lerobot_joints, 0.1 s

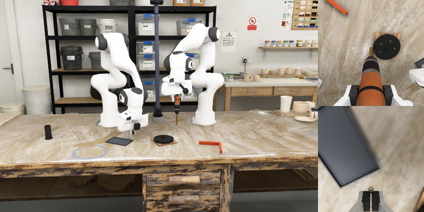R joints 13 16 11 143 -9 34 -1, 444 -182 67, -18 -12 -98, -56 83 0, 2. L joints 18 -11 17 140 4 51 57, 435 94 272, 0 0 -100, 41 -91 0, 32. Camera 2013 -113 618, -97 6 -24, 6 100 0
{"right_j1.pos": 13.3, "right_j2.pos": 16.1, "right_j3.pos": 11.1, "right_j4.pos": 142.8, "right_j5.pos": -9.4, "right_j6.pos": 34.2, "right_j7.pos": -1.4, "right_grip.pos": 2, "left_j1.pos": 18.1, "left_j2.pos": -10.9, "left_j3.pos": 17.1, "left_j4.pos": 139.9, "left_j5.pos": 4.2, "left_j6.pos": 50.7, "left_j7.pos": 56.6, "left_grip.pos": 40}

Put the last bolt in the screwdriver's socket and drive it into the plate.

{"right_j1.pos": 13.7, "right_j2.pos": 17.4, "right_j3.pos": 10.7, "right_j4.pos": 139.9, "right_j5.pos": -4.1, "right_j6.pos": 38.6, "right_j7.pos": 7.3, "right_grip.pos": 0, "left_j1.pos": 18.1, "left_j2.pos": -11.0, "left_j3.pos": 17.0, "left_j4.pos": 139.9, "left_j5.pos": 4.3, "left_j6.pos": 50.8, "left_j7.pos": 56.5, "left_grip.pos": 0}
